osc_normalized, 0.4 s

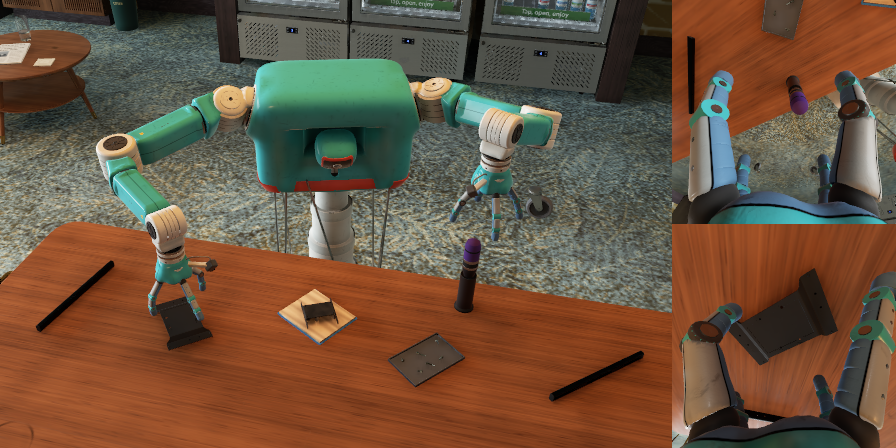R 487 -393 84, -1 -1 -100, 60 -80 0, 113, tips 0 -63 123, 96 0 108, 0 63 123, -91 0 113. L 513 297 302, 0 0 -100, 0 -100 0, 126, tips 0 73 123, 73 0 123, 0 -73 123, -73 0 123. Base. Camera 1707 -136 1156, -81 7 -58, 8 100 1

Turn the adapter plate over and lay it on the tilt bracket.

[-0.034, -0.010, -0.063, 0.012, -0.006, -0.378, -0.78, 0.000, 0.000, 0.000, 0.000, 0.000, 0.000, 0.000, 0.000, 0.000, 0.000, 0.000, 0.000, 0.000, 0.000, 0.000, 0.000, 0.000, 0.000, -1.00, 0.000, 0.000, 0.000, 0.000, 0.000, 0.000, 0.000, 0.000, 0.000, 0.000, 0.000, 0.000, 0.000, 0.000, 0.000]
